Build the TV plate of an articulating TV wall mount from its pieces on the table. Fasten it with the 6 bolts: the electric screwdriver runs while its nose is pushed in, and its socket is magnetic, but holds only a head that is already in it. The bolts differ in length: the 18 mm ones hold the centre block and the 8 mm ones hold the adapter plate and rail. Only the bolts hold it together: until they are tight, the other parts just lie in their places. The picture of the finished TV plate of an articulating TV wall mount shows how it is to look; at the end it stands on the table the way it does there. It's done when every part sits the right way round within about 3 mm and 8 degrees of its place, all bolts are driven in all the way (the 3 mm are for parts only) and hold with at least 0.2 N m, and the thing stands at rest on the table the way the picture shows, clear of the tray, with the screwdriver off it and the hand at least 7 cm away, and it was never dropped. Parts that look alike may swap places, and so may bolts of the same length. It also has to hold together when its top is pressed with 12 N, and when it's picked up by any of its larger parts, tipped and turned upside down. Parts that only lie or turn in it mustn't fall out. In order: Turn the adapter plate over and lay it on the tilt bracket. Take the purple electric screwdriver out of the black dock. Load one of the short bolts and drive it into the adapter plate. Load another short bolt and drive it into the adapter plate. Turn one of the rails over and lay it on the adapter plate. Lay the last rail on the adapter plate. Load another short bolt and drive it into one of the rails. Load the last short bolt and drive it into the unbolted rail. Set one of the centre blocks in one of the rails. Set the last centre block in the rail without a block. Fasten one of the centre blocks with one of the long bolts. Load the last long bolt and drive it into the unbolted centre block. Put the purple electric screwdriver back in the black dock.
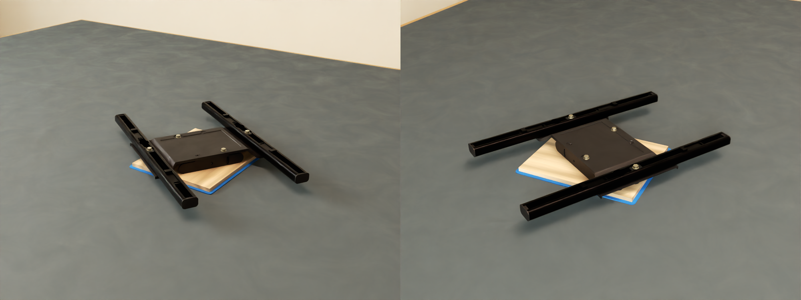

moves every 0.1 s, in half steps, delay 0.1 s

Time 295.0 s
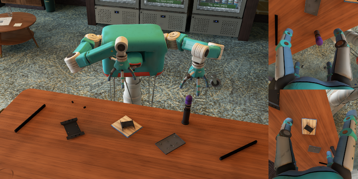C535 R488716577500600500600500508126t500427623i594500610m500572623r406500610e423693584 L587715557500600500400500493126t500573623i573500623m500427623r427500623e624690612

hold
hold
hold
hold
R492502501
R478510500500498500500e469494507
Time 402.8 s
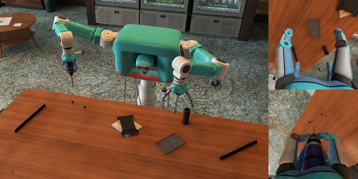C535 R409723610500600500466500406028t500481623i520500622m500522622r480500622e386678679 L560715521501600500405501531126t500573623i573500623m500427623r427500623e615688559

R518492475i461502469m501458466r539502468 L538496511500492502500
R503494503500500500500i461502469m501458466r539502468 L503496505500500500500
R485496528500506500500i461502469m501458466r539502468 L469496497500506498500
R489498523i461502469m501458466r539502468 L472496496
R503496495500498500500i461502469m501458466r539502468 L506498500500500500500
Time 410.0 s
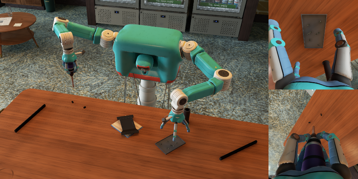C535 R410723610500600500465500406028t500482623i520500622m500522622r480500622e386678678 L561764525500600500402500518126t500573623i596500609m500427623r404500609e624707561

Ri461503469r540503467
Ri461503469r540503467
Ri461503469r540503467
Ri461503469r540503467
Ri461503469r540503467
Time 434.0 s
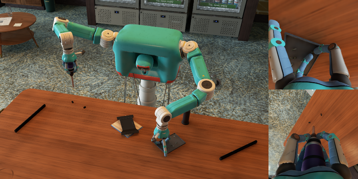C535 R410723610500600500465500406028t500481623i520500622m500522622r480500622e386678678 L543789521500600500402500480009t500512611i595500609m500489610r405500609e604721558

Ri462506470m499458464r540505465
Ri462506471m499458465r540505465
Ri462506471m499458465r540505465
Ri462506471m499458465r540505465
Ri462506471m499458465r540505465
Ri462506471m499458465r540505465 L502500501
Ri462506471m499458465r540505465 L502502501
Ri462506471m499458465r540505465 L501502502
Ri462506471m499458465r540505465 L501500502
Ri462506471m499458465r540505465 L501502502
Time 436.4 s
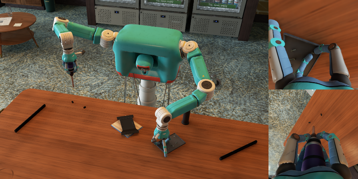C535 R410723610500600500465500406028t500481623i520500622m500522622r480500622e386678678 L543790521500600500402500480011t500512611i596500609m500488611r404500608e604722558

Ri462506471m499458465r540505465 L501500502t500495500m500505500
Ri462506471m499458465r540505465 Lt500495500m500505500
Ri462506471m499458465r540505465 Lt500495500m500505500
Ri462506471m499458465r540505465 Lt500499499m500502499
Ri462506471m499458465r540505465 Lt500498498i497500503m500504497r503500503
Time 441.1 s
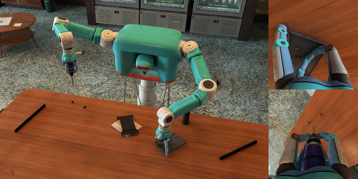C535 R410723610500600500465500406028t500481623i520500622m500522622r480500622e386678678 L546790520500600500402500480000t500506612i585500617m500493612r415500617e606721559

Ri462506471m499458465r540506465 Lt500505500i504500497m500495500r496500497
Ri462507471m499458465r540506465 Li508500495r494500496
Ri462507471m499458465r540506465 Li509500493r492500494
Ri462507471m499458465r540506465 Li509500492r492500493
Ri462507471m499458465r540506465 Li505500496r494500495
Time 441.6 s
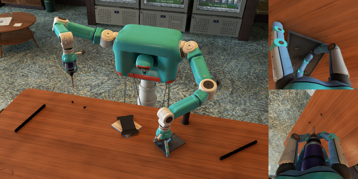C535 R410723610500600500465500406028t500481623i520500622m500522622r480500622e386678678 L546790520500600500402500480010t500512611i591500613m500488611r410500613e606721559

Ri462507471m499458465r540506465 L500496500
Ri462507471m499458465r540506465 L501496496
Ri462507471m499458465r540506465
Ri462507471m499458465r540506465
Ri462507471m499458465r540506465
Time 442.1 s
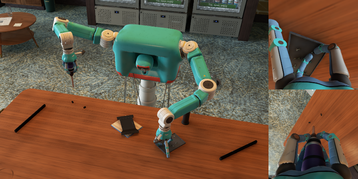C535 R410723610500600500465500406028t500481623i520500622m500522622r480500622e386678678 L546790520500600500402500480011t500512611i596500609m500488611r403500608e606721558

Ri462507471m499458465r540506465
Ri462507471m499458465r540506465
Ri462507471m499458465r540506465
Ri462507471m499458465r540506465
Ri462507471m499458465r540506465
Ri462507471m499458465r540506465
Ri462507471m499458465r540506465 L501498502
Ri462507471m499458465r540506465 L501500502
Ri462507471m499458465r540506465 L501502502
Ri462507471m499458465r540506465 L501504502
Ri462507471m499458465r540506465 L501496502t500501500
Ri462507471m499458465r540506465 L502496501
Ri462507471m499458465r540506465
Ri462507471m499458465r540506465
Ri462507471m499458465r540506465
Ri462507471m499458465r540506465
Ri462507472m499458465r540506465
Ri462507472m499458465r540506465
Ri462507471m499458465r540506465
Ri462507471m499458465r540506465
Ri462507471m499458465r540506465 Lt500495500m500505500
Ri462507471m499458465r540506465 L501498502
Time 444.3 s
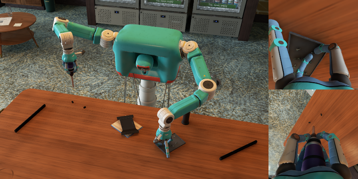C535 R410723610500600500465500406028t500481623i520500622m500522622r480500622e386678678 L546790520500600500402500480011t500512611i596500609m500488611r403500608e606721559

Ri462507471m499458465r540506465 L501500502t500495500m500505500
Ri462507471m499458465r540506465 Lt500495500m500505500
Ri462507471m499458465r540506465 Lt500496500m500504500
Ri462507471m499458465r540506465 Lt500500499m500501499r501500501
Ri462507471m499458465r540506465 L500498500t500499498i498500502m500503497r504500503
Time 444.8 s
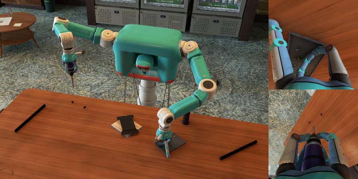C535 R410723610500600500465500406028t500481623i520500622m500522622r480500622e386678678 L546790520500600500402500480000t500505611i596500609m500494611r403500608e606721559

Ri462507471m499458465r540506465 L500494500i496500503r505500504
Ri462507471m499458465r540506465 L501486502t500498499i495500504m500504498r505500504
Ri462507471m499458465r540506465 L501480502i496500503r505500504
Ri462507471m499458465r540506465 L500480500i495500504r505500504
Ri462507471m499458465r540506465 Li495500504r506500504
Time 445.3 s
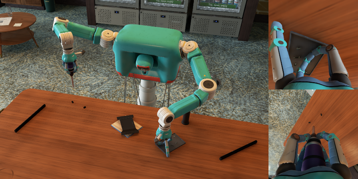C535 R410723610500600500465500406028t500481623i520500622m500522622r480500622e386678678 L546789520500600500402500480000t500506610i592500612m500494610r408500612e606720558

Ri462507471m499458465r540506465 Lt500497499
Ri462507471m499458465r540506465 Li498500501
Ri462507471m499458465r540506465
Ri462507471m499458465r540506465 Lr501500501
Ri462507471m499458465r540506465 Li498500501
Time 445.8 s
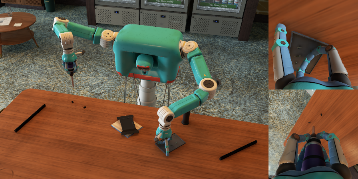C535 R410723610500600500465500406028t500481623i520500622m500522622r480500622e386678678 L546787520500600500402500480000t500506611i586500616m500494611r415500617e606720558

Ri462507471m499458465r540506465
Ri462507471m499458465r540506465
Ri462507471m499458465r540506465
Ri462507471m499458465r540506465
Ri462507471m499458465r540506465
Ri462507471m499458465r540506465
Ri462507471m499458465r540506465
Ri462507471m499458465r540506465
Ri462507471m499458465r540506465
Ri462507471m499458465r540506465
Ri462507471m499458465r540506465
Ri462507471m499458465r540506465
Ri462507471m499458465r540506465
Ri462507471m499458465r540506465
Ri462507471m499458465r540506465
Ri462507471m499458465r540506465
Ri462507471m499458465r540506465
Ri462507471m499458465r540506465
Ri462507471m499458465r540506465
Ri462507471m499458465r540506465
Ri463507471m499458465r540506465
Ri463507471m499458465r540506465
Ri462507471m499458465r540506465
Ri462507471m499458465r540506465
Rt500524485i463507471m499458465r540506465
Ri463507471m499458465r540506465
Ri463507471m499458465r540506465
Ri463507471m499458465r540506465
Ri463507471m499458465r540506465
Ri463507471m499458465r540506465
Ri463507471m499458465r540506465
Ri463507471m499458465r540506465
Ri463507471m499458465r540506465
Ri463507471m499458465r540506465
Ri463507471m499458465r540506465
Ri463507471m499458465r540506465
Ri463507471m499458465r540506465
Ri463507471m499458465r540506465
Ri463507471m499458465r540506465
Ri463507471m499458465r540507465
Ri463507471m499458465r540507465
Ri463507471m499458465r540507465
Ri463507471m499458465r540507465
Ri463508471m499458465r540507465
Ri463508471m499458465r540507465
Ri463508471m499458465r540507465
Ri463508471m499458465r540507465
Ri463508471m499458465r540507465
Ri463508471m499458465r540507465
Ri463508471m499458465r540507465
Ri463508471m499458465r540507465
Ri463508471m499458465r540507465
Ri463508471m499458465r540507465
Ri463508471m499458465r540507465
Ri463508471m499458465r540507465
Ri463508471m499458465r540507465
Ri463508471m499458465r540507465
Ri463508471m499458465r540507465
Ri463508471m499458465r540507465
Ri463508471m499458465r540507465 L502484506
Ri463508471m499458465r540507465 L501466510
Ri463508471m499458465r540507465 L498448515501504502500
Ri463508471m499458465r540507465 L498438521501514504500
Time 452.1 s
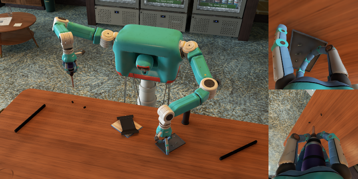C535 R410723610500600500465500406028t500481623i520500622m500522622r480500622e386678678 L546784520500600500402500480000t500506611i585500617m500494611r416500618e607718558

Ri463508471m499458465r540507465 L499446525502524508500
Ri463508471m499458465r540507465 L500466523503530512500
Ri463508471m499458465r540507465 L499484519501532512500
Ri463508471m499458465r540507465 L499488517501536512500
Ri463508471m499458465r540507465 L499488519501536512500
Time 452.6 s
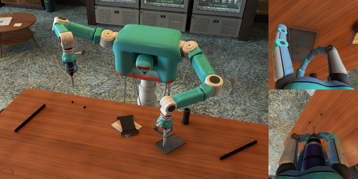C535 R410723610500600500465500406028t500481623i520500622m500522622r480500622e386678678 L545774526493600502400492503000t500505611i585500617m500494611r416500618e613714558

Ri463508471m499458465r540507465 L499488519499534513500
Ri463508471m499458465r540507465 L499490519497534513500
Ri463508471m499458465r540507465 L499490519497536513500t500498498
R510496497499502496500i463508471m499458465r540507465 L500490516497534513500
R526498489497508490500i463508471m499458465r540507465 L500488516497534513500
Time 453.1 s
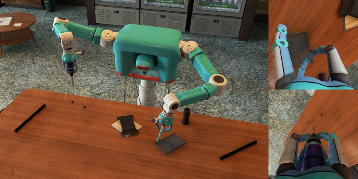C535 R410723610500600500465500406028t500481623i520500622m500522622r480500622e386678678 L544772531482598505408481536000t500505611i585500617m500494611r416500618e619714560

R546500479496514485500i463508471m499458465r540507465 L499488517496534516500
R564502468494518477500i463508471m499458465r540507465 L499490517496534516500
R573504463494520472500i463508471m499458465r540507465 L501490518496534514500
R575504463496520470500i463508472m499458465r540507465 L501488518494534514500
R575504465496522470500i463508471m499458465r540507465 L501490518492532515500
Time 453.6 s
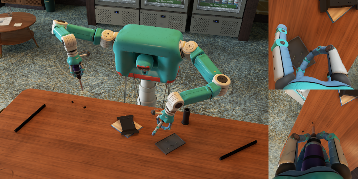C535 R423725603516599496453504412028t500481623i520500622m500522622r480500622e385681671 L544770535471595509428472563000t500506611i585500617m500494611r416500618e624715562

R577504464496522470500i463508471m499458465r540507465 L499490517492532515500
R579504463498520469500i463508471m499458465r540507465 L499488517492534515500
R579504462498520469500i463508471m499458465r540507465 L499490517490534517500
R577504462500520469500i463508471m499458465r540507465e503520460 L499490519490532517500
R577504462502518468500i463508471m499458465r540507465 L500490521490532515500
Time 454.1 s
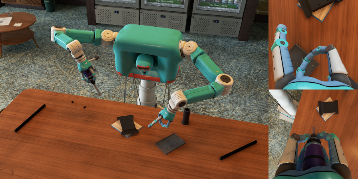C535 R445727592542590488440517422028t500481623i520500622m500522622r480500622e385687660 L543768540461591512456470585000t500506611i585500617m500494611r416500618e629717565

R575504463502518468500i463508471m499458465r540507465 L499488517488530516500
R575506463502518470500i463508471m499458465r540507465 L498490517488530516500
R574504461504516470500i463508471m499458465r540507465 L500488516486530516500
R574506461505516467500i463508471m499458465r540507465e514534455 L500490521486530516500
R575506463505516467500i463508471m499458465r540507465 L499490519486530516500
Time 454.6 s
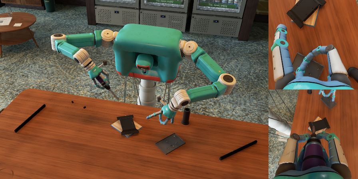C535 R466730581564575482436538434028t500481623i520500622m500522622r480500622e387696647 L542766545452586515487476596000t500506611i585500617m500494611r416500618e634718568

R577506464505514467500i463508471m499458465r540507465 L499490517486530518500
R577508462505514467500i463508471m499458465r540507465 L499490517484530519500
R577508462507514467500i463508471m499458465r540507465 L499490519484530517500
R578514466507510473500i463508472m499458465r540507465e532540450 L499490519484526517500
R577524470505506482500i463508472m499458465r540507465 L500488515485522514500
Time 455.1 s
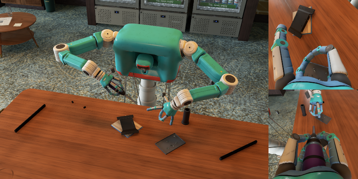C535 R488732569581554476443562446028t500482623i520500622m500522622r480500622e394708634 L542764549443580518518490598000t500506611i585500617m500494611r416500618e638721571

R568526477501504489500i463508472m499458465r540507465 L501492510490516509500
R548522487i463508472m499458465r540507465
R526514495i463508472m499458465r540507465 L499496504
R510502499i463508472m499458465r540507466
Ri463508472m499458465r540507466
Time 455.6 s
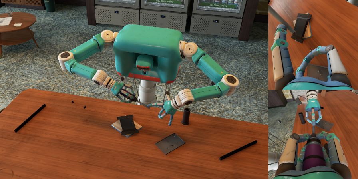C535 R503739564585546475448568449028t500482623i520500622m500522622r480500622e402714624 L541762551439577519530500595000t500506611i585500617m500494611r416500618e639723573

R501496502i463508472m499458465r540507465
Ri463508472m499458465r540507465
Ri463508472m499458465r540507465
Ri463508472m499458465r540507466
Rt500524486i463508472m499458465r540507466
Ri463508472m499458465r540507465
Ri463508472m499458465r540507465
Ri463508472m499458465r540507465
Ri463508472m499458465r540507466
Ri463508472m499458465r540507466
Ri463508472m499458465r540507465
Ri463508472m499458465r540507465
Ri463508472m499458465r540507465
Ri463508472m499458465r540507466
Ri463508472m499458465r540507466
Ri463508472m499458465r540507465
Ri463508472m499458465r540507465
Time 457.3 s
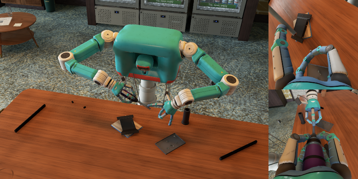C535 R503740564585546474447568449028t500482623i520500622m500522622r480500622e402714624 L541763551439577519530499595000t500506611i585500617m500494611r416500618e639723573

Ri463508472m499458465r540507465
Ri463508472m499458465r540507466
Ri463508472m499458465r540507466
Ri463508472m499458465r540507465
Ri463508472m499458465r540507465
Ri463508472m499458465r540507465
Ri463508472m499458465r540507466
Ri463508472m499458465r540507466
Ri463508472m499458465r540507465
Ri463508472m499458465r540507465
Ri463509472m499458465r540507465
Ri463509472m499458465r540507466
Ri463509472m499458465r540507466
Rt500523486i463509472m499458465r540507465
Ri463509472m499458465r540507465
Ri463509472m499458465r540507465
Ri463509472m499458465r540508466
Ri463509472m499458465r540508466
Ri463509472m499458465r540508465
Ri463509472m499458465r540507465
Ri463509472m499458465r540508465
Ri463509472m499458465r540508466
Ri463509472m499458465r540508466
Ri463509472m499458465r540508465
Ri463509472m499458465r540508465
Ri463509472m499458465r540508465 Lm500504497
Ri463509472m499458465r540508466
Ri463509472m498458465r540508466
Ri463509472m498458465r540508465
Ri463509472m498458465r540508465
Ri463509472m498458465r540508465
Ri463509472m498458465r540508466
Ri463509472m498458465r540508466
Ri463509472m498458465r540508465
Ri463509472m498458465r540508465
Ri463509472m498458465r540508465
Ri463509472m498458465r540508466
Ri463509472m498458465r540508466
Ri463509472m498458465r540508465
Ri463509472m498458465r540508465
Ri463509472m498458465r540508465
Ri463509472m498458465r540508466
Ri463509472m498458465r540508466
Ri463509472m498458465r540508465
Ri463509472m498458465r540508465
Ri463509472m498458465r540508465
Ri463509472m498458465r540508465
Ri463509472m498458465r540508466
Ri463509472m498458465r540508466
R506498500496498501500i463509472m498458465r540508465
R517504495488494503500i463509472m498458465r540508465
R528510490483490505500i463509472m498458465r540508465
R534514488477488508500i463509472m498458465r540508465
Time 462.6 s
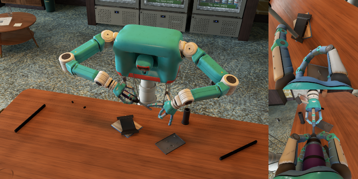C535 R506741562585546474448564444028t500482623i520500622m500522622r480500622e403715623 L541762551439577519530499596000t500506611i585500617m500494611r416500618e639723573

R535514490479490508500i463509472m498458465r540508466
R528508494488494503500i463509472m498458465r540508466
R518504497i463509472m498458465r540508465
R508498500498500501500i463509472m498458465r540508465
Ri463509472m498458465r540508465 L502494501
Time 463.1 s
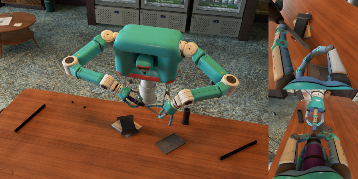C535 R513745560585546474450555434028t500482623i520500622m500522622r480500622e409719617 L541763551439577519530499596000t500506611i585500617m500494611r416500618e639723573

Ri463509472m498458465r540508466
Ri463509472m498458465r540508466 L501496502
Ri463509472m498458465r540508465
Ri463509472m498458465r540508465
Ri463509472m498458465r540508466
Ri463509472m498458465r540508466
Ri463509472m498458465r540508465
Ri463509472m498458465r540508465
Ri463509472m498458465r540508466
R501496502i463509472m498458465r540508466
Ri463509472m498458465r540508465
Ri463509472m498458465r540508465
Ri463509472m498458465r540508466
Ri463509472m498458465r540508466
Ri463509472m498458465r540508466
Ri463509472m498458465r540508465
Ri463509472m498458465r540508465 Lt500498499
Ri463509472m498458465r540508466
Ri463509472m498458465r540508466
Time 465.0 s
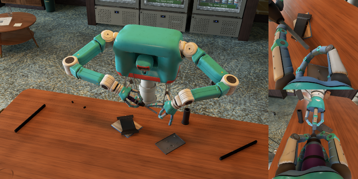C535 R513745560585546474450555433028t500482623i520500622m500522622r480500622e409718617 L541762551439577519530499595000t500506611i585500617m500494611r416500618e639723573

Ri463509472m498458465r540508466
Ri463509472m498458465r540508465
Ri463509472m498458465r540508465
Ri463509472m498458465r540508466
Ri463509472m498458465r540508466
Ri463509472m498458465r540508466
Ri463509472m498458465r540508465
Ri463509472m498458465r540508465
R502496501i463509472m498458465r540508466
R508496500i463509472m498458465r540508466
R508496500i463509472m498458465r540508466
Ri463509472m498458465r540508465
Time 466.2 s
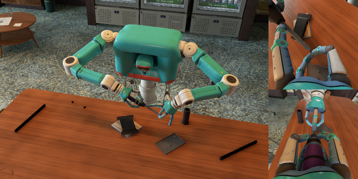C535 R514745560585546474450555433028t500482623i520500622m500522622r480500622e410718617 L541762551439577519530499596000t500506611i585500617m500494611r416500618e639723573

R501496502i463509472m498458465r540508465
Ri463509472m498458465r540508466
Ri463509472m498458465r540508466
Ri463509472m498458465r540508466
Ri463509472m498458465r540508465
Ri463509472m498458465r540508465
Ri463509472m498458465r540508466
Ri463509472m498458465r540508466
R501496504i463509472m498458465r540508466
Ri463509472m498458465r540508465
Ri463509472m498458465r540508465
Ri463509472m498458465r540508466
Ri463509472m498458465r540508466
Ri463509472m498458465r540508465
Ri463509472m498458465r540508465
Ri463509472m498458465r540508466
Ri463509472m498458465r540508466
Ri463509472m498458465r540508465
Ri463509472m498458465r540508465
R502496501i463509472m498458465r540508466
Ri463509472m498458465r540508466
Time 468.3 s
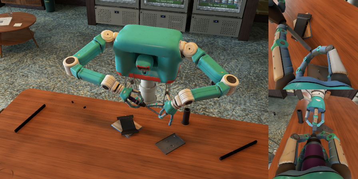C535 R514745560585546474450555433028t500482623i520500622m500522622r480500622e410719617 L541762551439577519530499595000t500506611i585500617m500494611r416500618e639723573

R504496501i463509472m498458465r540508465
Ri463509472m498458465r540508465
R502496501i463509472m498458465r540508465
Ri463509472m498458465r540508466
R502498501i463509472m498458465r540508466
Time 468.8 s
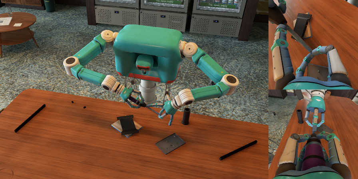C535 R515746560585546474450555433028t500482623i520500622m500522622r480500622e411719616 L541762551439577519530499595000t500506611i585500617m500494611r416500618e639723573

Ri463509472m498458465r540508465
R502498501i463509472m498458465r540508465 Lt500498498
Ri463509472m498458465r540508465
R502498501i463509472m498458465r540508466
Ri463509472m498458465r540508466
